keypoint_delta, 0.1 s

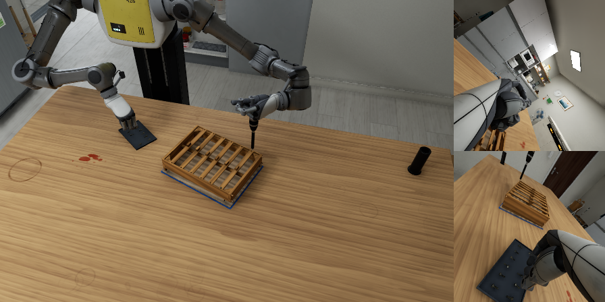R -394 1002 1077, -1 100 8, 67 6 -74, 0, tips 18 41 122, 19 60 124, 7 47 80, -11 44 71. L 18 757 945, -95 -9 29, 29 0 96, 0, tips 25 -82 121, 26 -86 104, 5 -35 65, -13 -34 62. Base. Camera 1816, -1 73 68, 100 1 0

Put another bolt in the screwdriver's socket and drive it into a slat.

R500500500t500500500i500499500m500500500r500501499 L497501500500501499500501499t503487489i499506500m500495495r500497497 B500500500
